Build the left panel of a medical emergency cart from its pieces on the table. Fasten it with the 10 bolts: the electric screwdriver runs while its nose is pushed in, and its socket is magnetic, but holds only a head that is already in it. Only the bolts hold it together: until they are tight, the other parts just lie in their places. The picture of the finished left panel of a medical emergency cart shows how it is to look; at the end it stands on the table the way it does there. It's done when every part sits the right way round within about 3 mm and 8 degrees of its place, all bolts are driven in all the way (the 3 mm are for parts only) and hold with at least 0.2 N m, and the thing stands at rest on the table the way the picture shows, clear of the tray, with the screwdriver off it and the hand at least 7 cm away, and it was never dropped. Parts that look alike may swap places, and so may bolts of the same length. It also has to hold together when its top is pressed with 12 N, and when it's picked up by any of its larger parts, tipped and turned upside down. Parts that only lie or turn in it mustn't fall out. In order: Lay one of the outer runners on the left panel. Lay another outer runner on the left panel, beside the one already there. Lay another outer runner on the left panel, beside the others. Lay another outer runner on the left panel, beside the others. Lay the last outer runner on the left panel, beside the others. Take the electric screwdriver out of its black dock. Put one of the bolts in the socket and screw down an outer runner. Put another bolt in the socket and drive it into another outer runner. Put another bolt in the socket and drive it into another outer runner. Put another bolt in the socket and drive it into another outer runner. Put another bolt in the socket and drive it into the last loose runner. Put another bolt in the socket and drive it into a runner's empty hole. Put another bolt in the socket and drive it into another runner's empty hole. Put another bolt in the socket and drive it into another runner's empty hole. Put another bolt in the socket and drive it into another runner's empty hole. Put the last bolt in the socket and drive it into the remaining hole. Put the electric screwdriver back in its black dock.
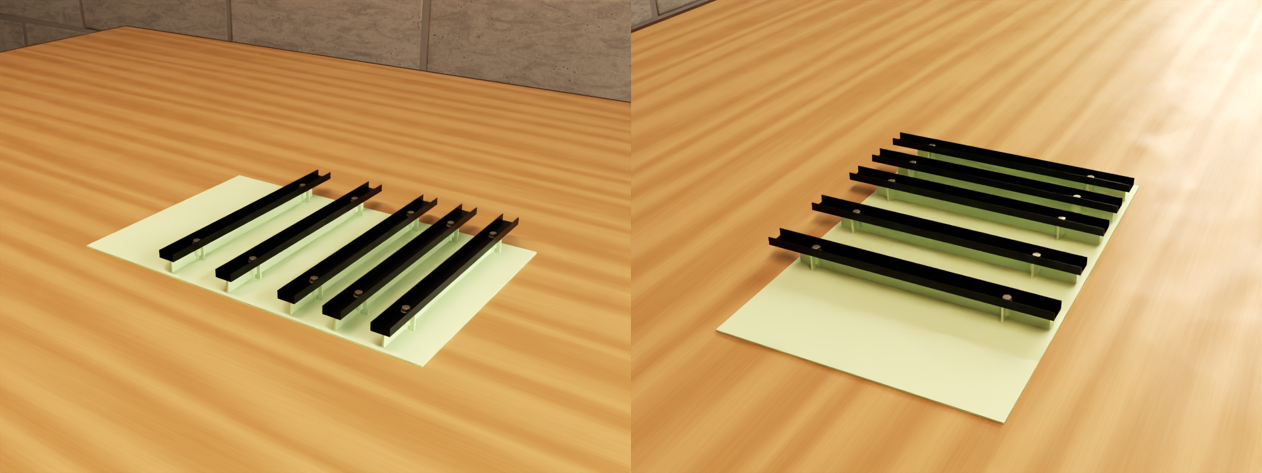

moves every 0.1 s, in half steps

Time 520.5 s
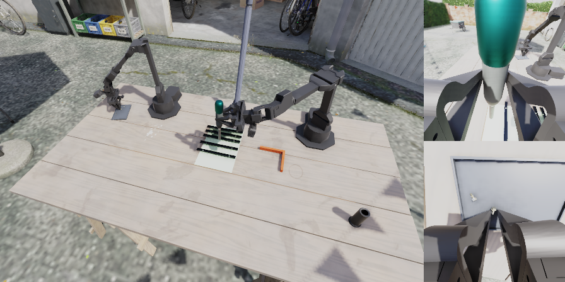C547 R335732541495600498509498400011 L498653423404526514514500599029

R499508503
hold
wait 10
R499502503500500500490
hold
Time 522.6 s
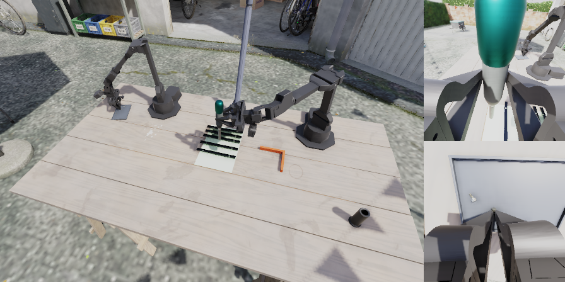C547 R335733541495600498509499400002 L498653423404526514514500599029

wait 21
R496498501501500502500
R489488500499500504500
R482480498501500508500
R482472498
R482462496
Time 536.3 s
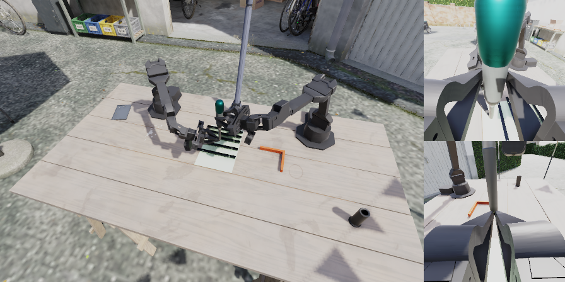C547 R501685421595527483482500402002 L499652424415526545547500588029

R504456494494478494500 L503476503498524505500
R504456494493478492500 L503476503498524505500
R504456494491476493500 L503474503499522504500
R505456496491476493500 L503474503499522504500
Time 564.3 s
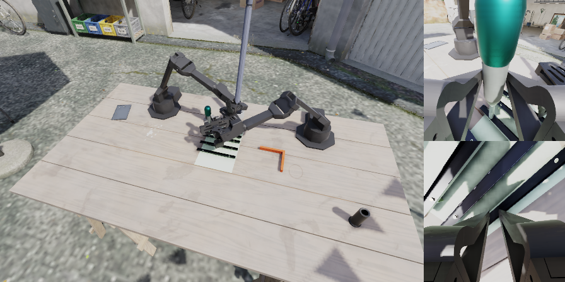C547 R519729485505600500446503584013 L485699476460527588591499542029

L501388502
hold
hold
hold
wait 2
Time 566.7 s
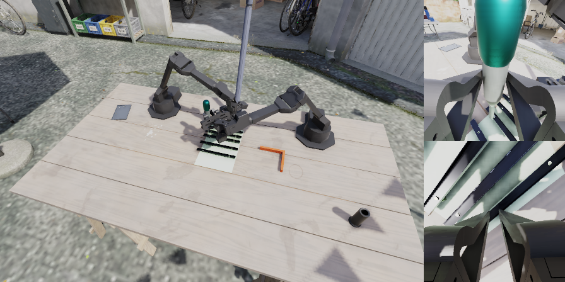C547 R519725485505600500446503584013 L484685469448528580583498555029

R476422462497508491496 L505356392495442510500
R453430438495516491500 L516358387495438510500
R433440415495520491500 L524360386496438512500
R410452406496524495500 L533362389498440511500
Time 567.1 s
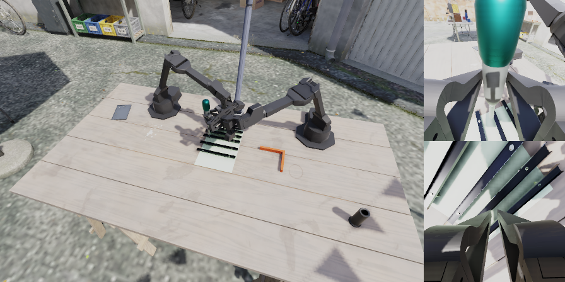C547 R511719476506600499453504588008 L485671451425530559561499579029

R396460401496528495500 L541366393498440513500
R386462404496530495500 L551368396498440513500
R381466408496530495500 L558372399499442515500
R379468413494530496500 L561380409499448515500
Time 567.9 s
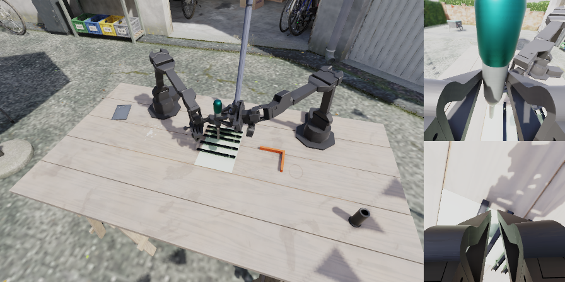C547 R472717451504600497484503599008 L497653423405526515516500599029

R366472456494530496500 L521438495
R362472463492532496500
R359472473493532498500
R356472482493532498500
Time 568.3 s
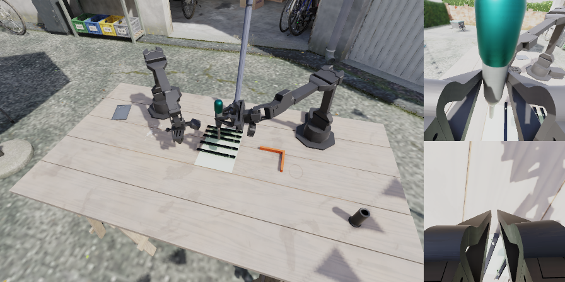C547 R450716446504600496502504600008 L498652423405526514514500599029

R352474490495532498500
R353476498493534498500
R356480506494536500500
R360482517494536500500
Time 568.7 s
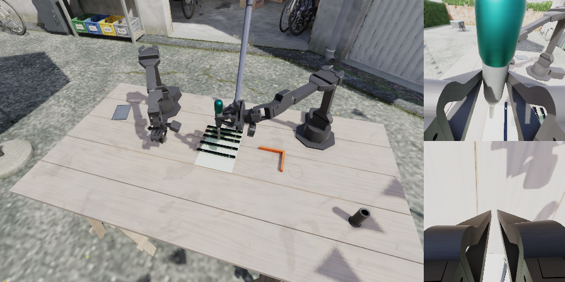C547 R427716447503600495521504598008 L498652423405526514514500599029

R361484525494534500500
R361484533494536500500
R361486540494536500500
R363488543496538499500
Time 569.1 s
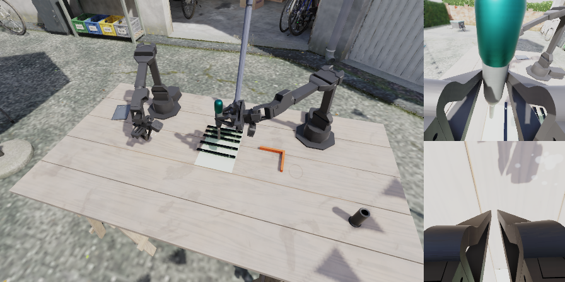C547 R404716453502600495540504592008 L498652423405526514514500599029

R364490547496538501500
R365492549494540502500
R365494551494540502500
R365494557494542502500
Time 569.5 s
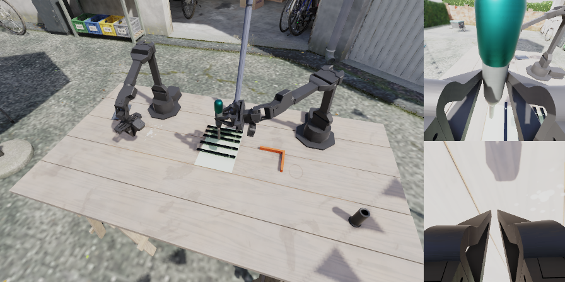C547 R383717461500600495559504581008 L498652423405526514514500599029

R368494565494542502500
R372494576495542504500
R377494585495542504500
R382494592497542503500
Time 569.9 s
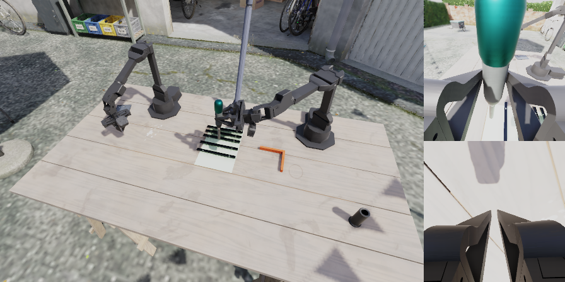C547 R363718473499600495576504565008 L498652423405526514514500599029

R388494598497542503500
R395494606497542503500
R403492612498542505500
R414494617498542505500
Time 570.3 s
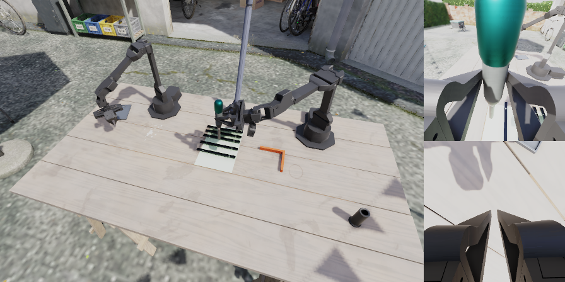C547 R346719490498600495589504545008 L498652423405526514514500599029

R426496621498542505500
R436500628499542503500
R445504634499542503500
R455508628499540503500
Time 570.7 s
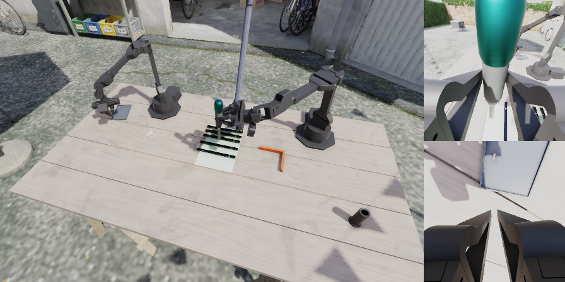C547 R336721511497600497597504523008 L498652423405526514514500599029

R465510614499534503500
R476516589499526503500
R486522562499518503500
R493524536
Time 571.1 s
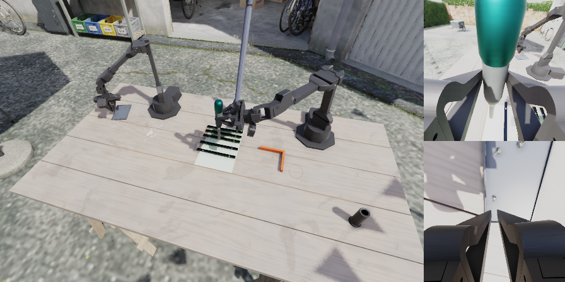C547 R333725525496600497600505508008 L498652423405526514514500599029

R497522516
R498512505500502500500
hold
hold
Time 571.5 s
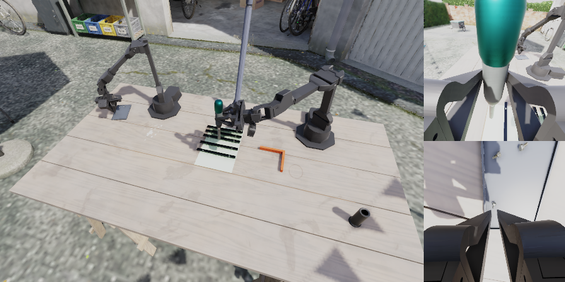C547 R333727526496600497600504508008 L498652423405526514514500599029

hold
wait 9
R498500505499516503500
R497504510498538501500
R497512516498564501500
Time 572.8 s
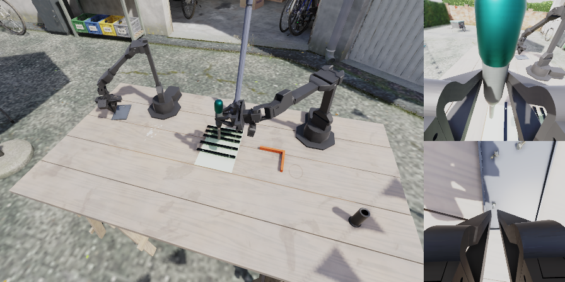C547 R333727526496600497600504500008 L498652423405526514514500599029

R498518520497586499500
R500522519497578499500
R501522515498554501500
R499520509
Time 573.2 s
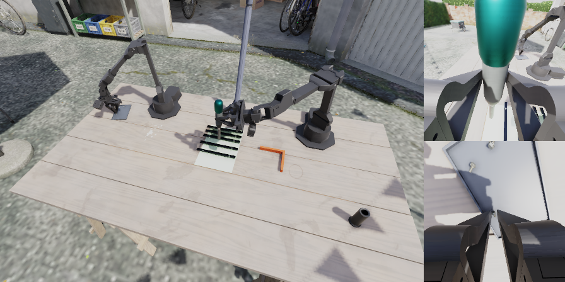C547 R333731529496600497592503460008 L498652423405526514514500599029

R499516504
hold
R499504504500504500497
hold
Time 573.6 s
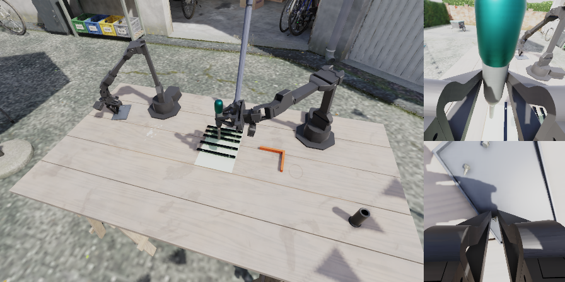C547 R333733529496600498590503456007 L498652423405526514514500599029

hold
hold
hold
R497500503501502502506
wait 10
R497498503
R496494501
R495488498499500504500
R495484498
R495480498
R499478498
R504478499
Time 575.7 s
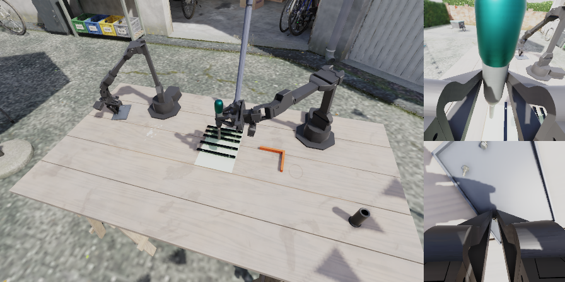C547 R333732529496600498590503456006 L498652423405526514514500599029

R508488497499500504500
R512498498501500502500
R508502497
R503502497
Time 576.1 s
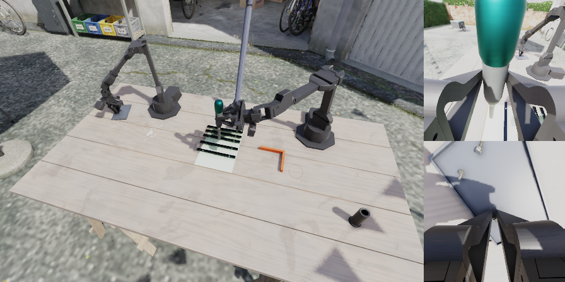C547 R335733529496600498590503456006 L498652423405526514514500599029

R499498498499500503500
hold
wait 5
R497498497499500503515
R497498497499500503504
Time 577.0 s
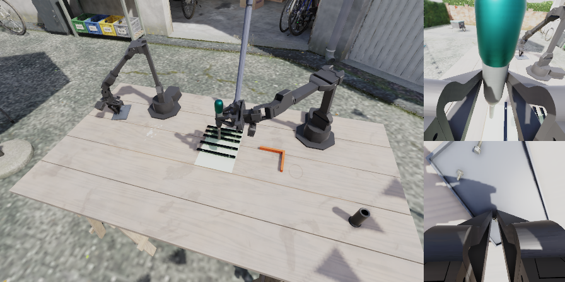C547 R335733529496600498590502456010 L498652423405526514514500599029

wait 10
R493492498
R486484496500498506500
R484478497499498509500
R482474496
R481468494499492509500
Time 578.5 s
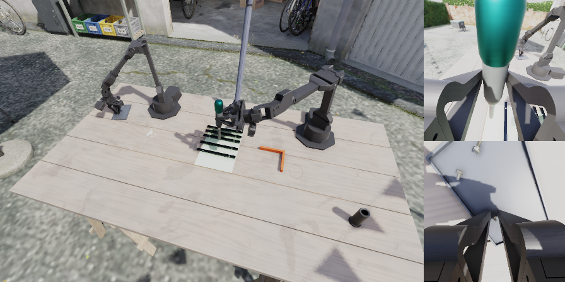C547 R335733529496600498590503456010 L498652423405526514514500599029

R482462489501484508500
R480456486501474508500
R479452482501468508500
R479454482499468509500
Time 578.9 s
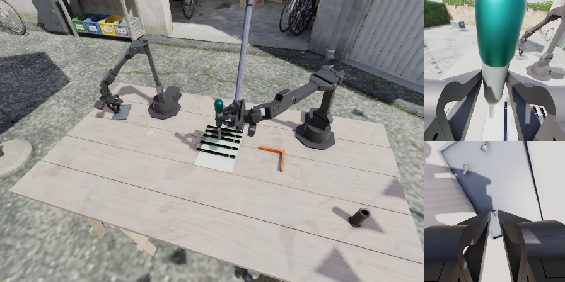C547 R335730528496600498594503466010 L498652423405526514514500599029

R480458484499470509500
R482466485499478509500
R483472489
hold
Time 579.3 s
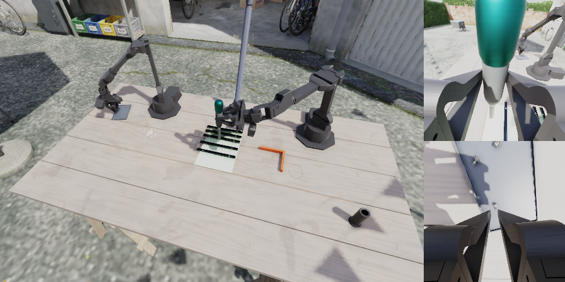C547 R334727527496600497598503478010 L498652423405526514514500599029

R483476493499496509500
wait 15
R485480494
hold
hold
hold
R490486497499498504500
R497496497501498502500
R499502498
R499508498
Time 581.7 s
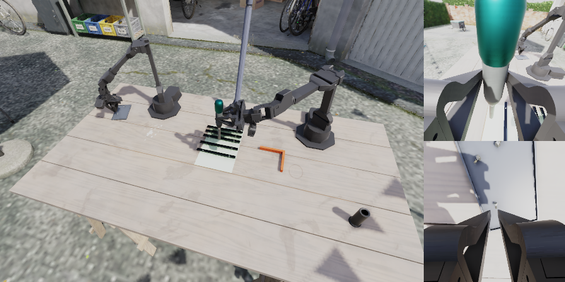C547 R334727526495600497598504479010 L498652423404526514514500599029

R501516497
R503522497500498500500
R503524497
R501524496
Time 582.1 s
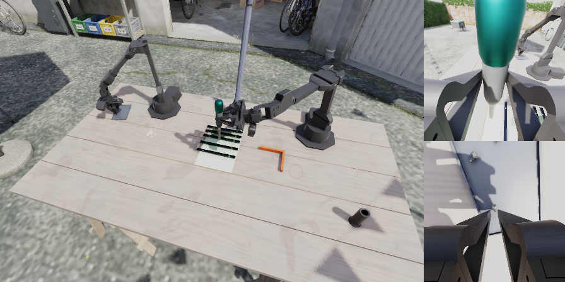C547 R335731526496600498598504479010 L498652423404526514514500599029

R501518496
R499514496
R501508496
hold
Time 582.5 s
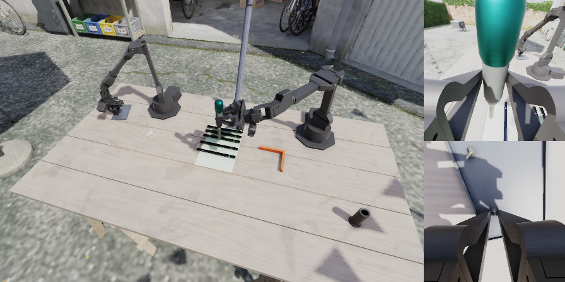C547 R335733526496600498598504479010 L498652423404526514514500599029

hold
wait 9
R501500496500498500490
hold
hold
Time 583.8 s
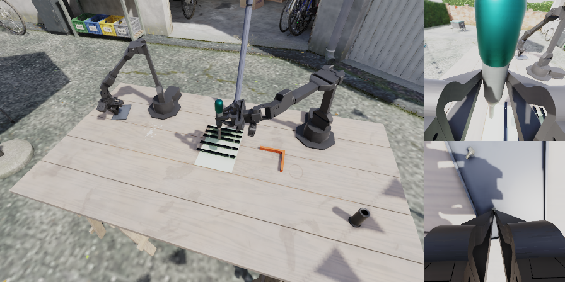C547 R335733526496600498598504479002 L498652423404526514514500599029

hold
hold
hold
hold
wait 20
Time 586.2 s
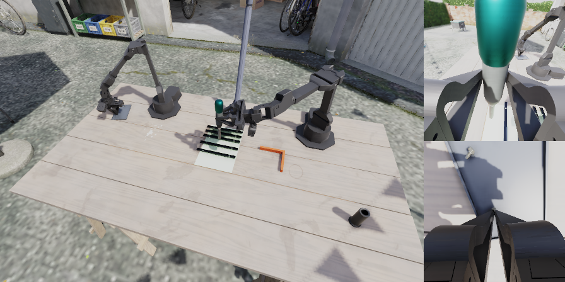C547 R335733526496600498598504479002 L498652423404526514514500599029

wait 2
R494494496499500503500
R485482494498500507500
R483474495
R481468494
R482458489
